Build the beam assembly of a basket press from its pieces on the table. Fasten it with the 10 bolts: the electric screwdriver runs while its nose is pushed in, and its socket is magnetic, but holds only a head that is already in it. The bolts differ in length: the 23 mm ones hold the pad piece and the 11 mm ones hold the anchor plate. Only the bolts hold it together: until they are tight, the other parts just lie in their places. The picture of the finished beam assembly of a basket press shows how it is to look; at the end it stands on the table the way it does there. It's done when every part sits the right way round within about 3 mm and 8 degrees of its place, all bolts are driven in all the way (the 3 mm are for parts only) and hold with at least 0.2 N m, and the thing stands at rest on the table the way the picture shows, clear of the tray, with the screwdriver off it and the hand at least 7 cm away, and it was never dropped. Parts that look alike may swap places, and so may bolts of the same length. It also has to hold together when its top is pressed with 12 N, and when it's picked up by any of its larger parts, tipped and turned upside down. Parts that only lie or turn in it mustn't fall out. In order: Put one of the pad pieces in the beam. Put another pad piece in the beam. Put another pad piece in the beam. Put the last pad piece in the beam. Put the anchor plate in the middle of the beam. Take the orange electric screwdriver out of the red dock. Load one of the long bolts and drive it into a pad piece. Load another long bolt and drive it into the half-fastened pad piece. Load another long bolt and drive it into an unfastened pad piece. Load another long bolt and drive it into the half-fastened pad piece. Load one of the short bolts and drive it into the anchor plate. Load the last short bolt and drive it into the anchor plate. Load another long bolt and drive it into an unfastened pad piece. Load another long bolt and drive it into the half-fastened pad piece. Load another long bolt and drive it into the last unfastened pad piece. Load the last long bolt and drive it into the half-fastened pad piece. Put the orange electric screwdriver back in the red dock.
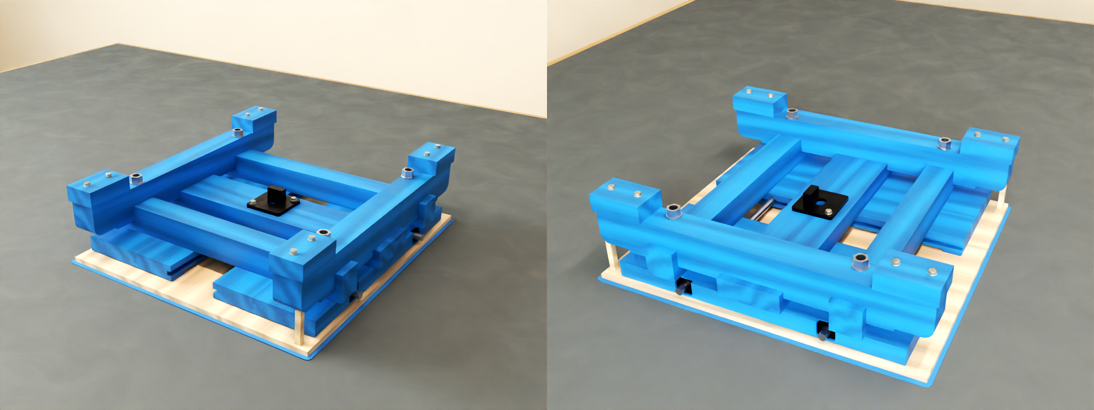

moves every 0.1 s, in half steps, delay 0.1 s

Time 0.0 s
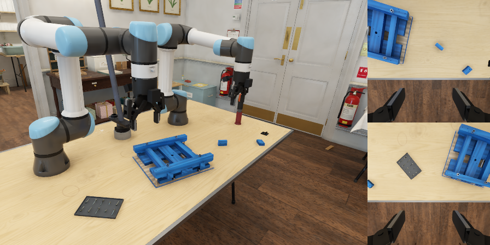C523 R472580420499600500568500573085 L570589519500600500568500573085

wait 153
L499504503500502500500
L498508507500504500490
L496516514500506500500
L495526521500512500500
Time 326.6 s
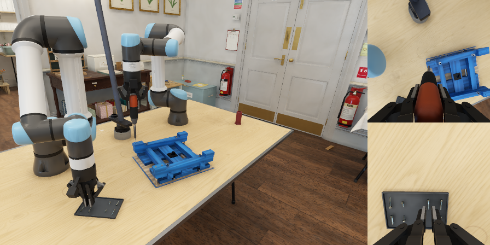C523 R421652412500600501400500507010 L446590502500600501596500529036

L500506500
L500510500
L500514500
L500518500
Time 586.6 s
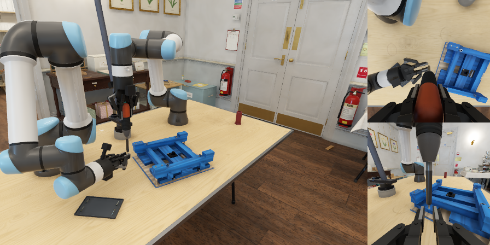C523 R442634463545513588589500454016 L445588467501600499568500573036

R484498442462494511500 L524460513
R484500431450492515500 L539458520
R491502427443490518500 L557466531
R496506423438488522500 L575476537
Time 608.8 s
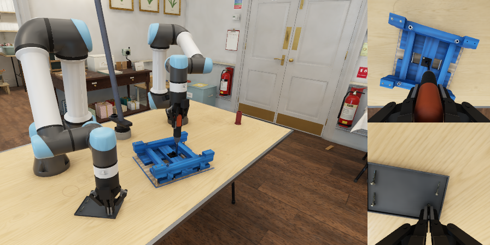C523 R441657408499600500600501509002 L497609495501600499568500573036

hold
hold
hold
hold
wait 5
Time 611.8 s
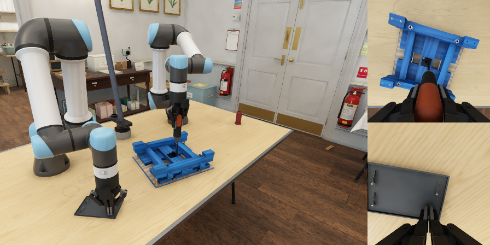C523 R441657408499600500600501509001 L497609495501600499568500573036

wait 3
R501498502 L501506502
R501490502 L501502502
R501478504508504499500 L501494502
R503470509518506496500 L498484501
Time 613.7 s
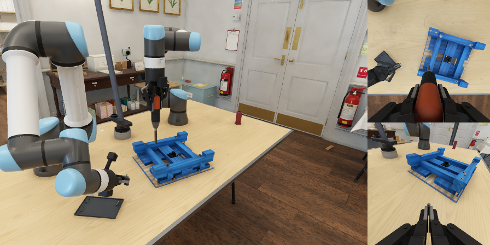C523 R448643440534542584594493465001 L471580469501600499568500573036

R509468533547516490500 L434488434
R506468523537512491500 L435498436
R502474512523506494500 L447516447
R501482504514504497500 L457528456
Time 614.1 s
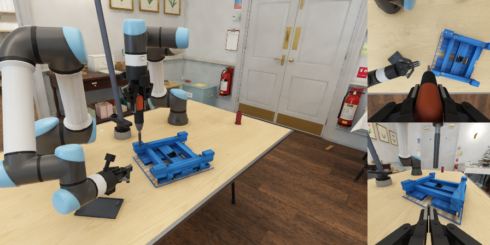C523 R450636447545514588589499454001 L457578454501600499568500573036

R500492500 L470536470
L481536483
L494524494
L499514498
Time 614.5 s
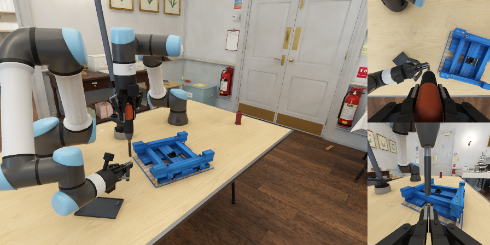C523 R450635447546510588588501453002 L451586449501600499568500573036

L502504499
R500498500
R500500500
L500496500499500498500
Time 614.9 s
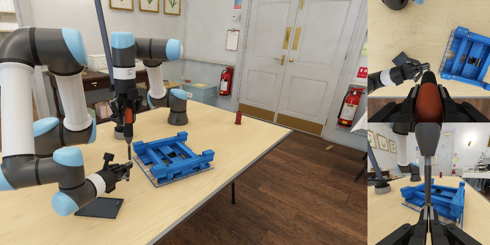C523 R450635447546510588589501453002 L451587449501600499568500573036

hold
R500498500
hold
hold
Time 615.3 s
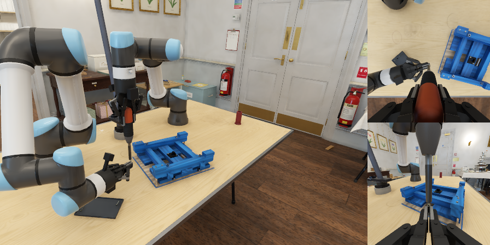C523 R450635447546510588589501453002 L451587449501600499568500573036

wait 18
L501500504
L502502506
L504502505
L503502503
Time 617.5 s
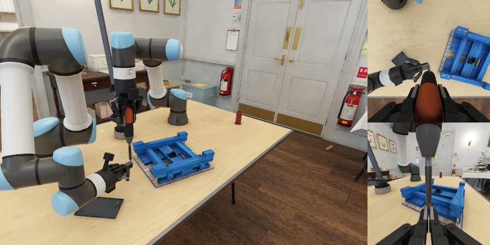C523 R450635447546510588589501453002 L451588449501600499568500573036

L501504502
L500508500
L500510500
L500510500
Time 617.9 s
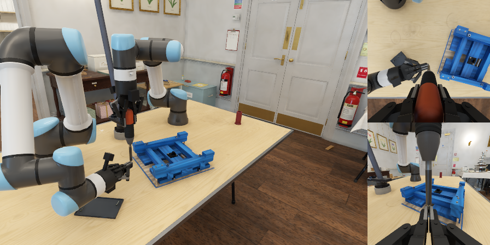C523 R450635447546510588589501453002 L452589450501600499568500573036

L500512500
L500512500
L500512500
hold
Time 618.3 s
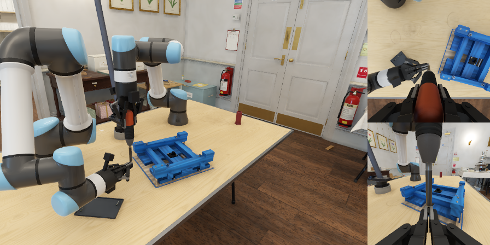C523 R450635447546510588588501453002 L452590449501600498568500573036

L501504502
L501498502
hold
L502502499
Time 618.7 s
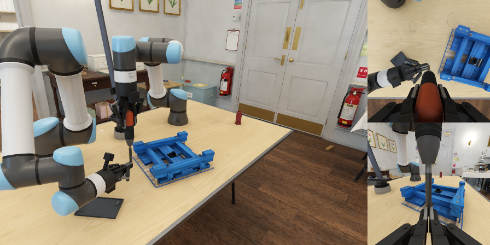C523 R450635447546510588588501453001 L452590450501600498568500573036

hold
hold
hold
hold
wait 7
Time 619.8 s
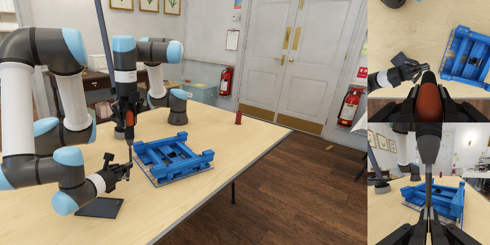C523 R450635447546510588588501453001 L452590449501600499568501573036

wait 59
L500500500
L500498500
L501496502
hold
R499500498500500500514
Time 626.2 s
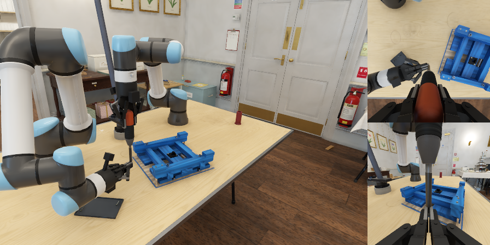C523 R450635447546510588588501453001 L452590450501600498568501573036

R499502498500500500510 L500498500
R500500500
hold
hold
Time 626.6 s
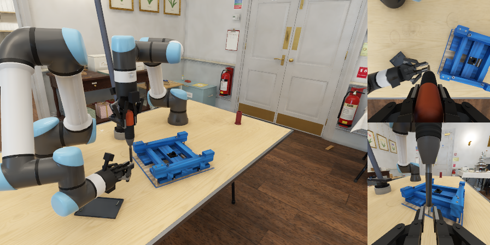C523 R450635447546510588588501453016 L452590450501600499568500573036

hold
R499500498 L500496500
R496500495499500498500 L500492500
R494500489497498497500 L500488500
R492498484490494491500 L500478500
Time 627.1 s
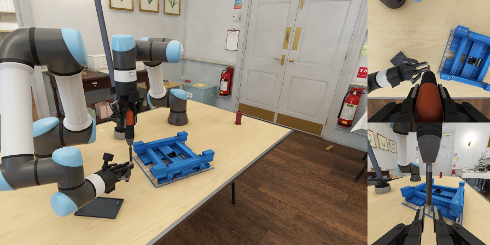C523 R450635446546510588589499454016 L452589450501600499568500573036

R488498479483490481500 L503468503
R488500479472482468500 L513456508
R488502479462476458500 L527448512
R491502482457470451500 L545450520
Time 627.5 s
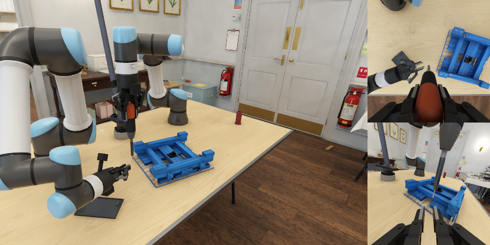C523 R447635441538519590590470468016 L455580451501600499568500573036

R494504483453466446500 L561456529
R493506481453464446500 L576466535
R493508481453462446494 L584474538
R496508482456460448500 L585484538
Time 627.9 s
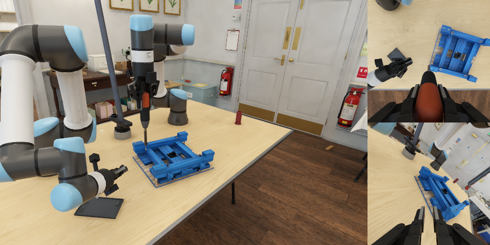C523 R445636437525536590572431507009 L470573458501600499568500573036

R498508482458456447500 L588488539
R497510480459452449500 L591492540
R495508480459452451500 L591496540
R495508480459450451500 L593500541
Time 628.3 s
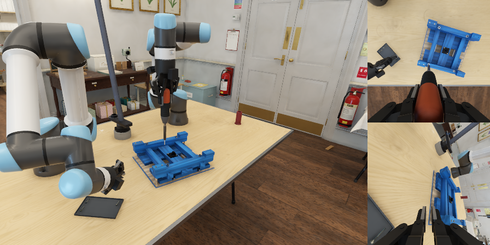C523 R445638433514555582531419550010 L490572467501600499568500573036

R496512482462448454500 L588504539
R498512482461446456500 L591506540
R498512482461444456500 L591510540
R498512482462442458500 L590516538
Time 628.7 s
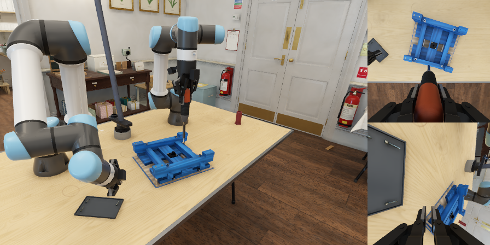C523 R444641428505573568478434572010 L510574476501600498568501573036

R498514482463440462500 L585522538
R498514484465438466500 L578528534
R500516483465436466500 L568534531
R499518485466436470500 L548538523
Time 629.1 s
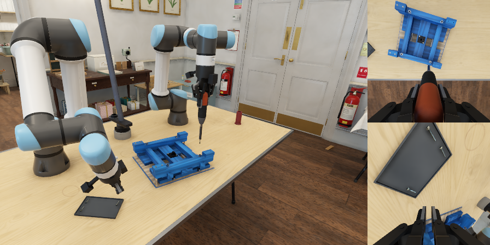C523 R444644424501587549431465563010 L527581484501600499568501573036

R500518487465436472500 L535540515
R500518489464438477500 L520534508
R499520492468442482500 L508526504
R498520494474454486500 L503516501
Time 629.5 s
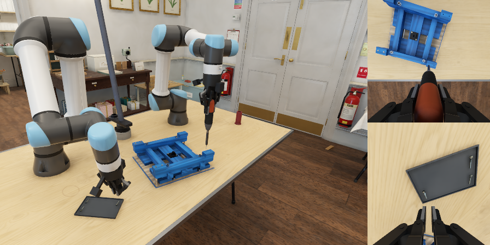C523 R444648422500597526404492528010 L532588486501600499568500573036

R499520498481466490500 L500510500
R500516500489482493500
R500510500495492498500
hold
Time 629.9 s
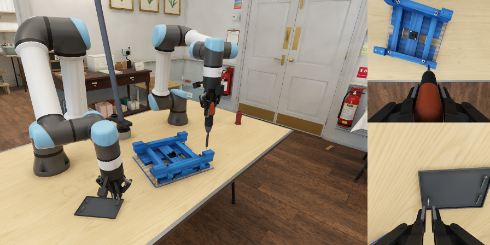C523 R444651421501598517401499512010 L532590486501600499568500573036

hold
hold
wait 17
L500502500
L500506500
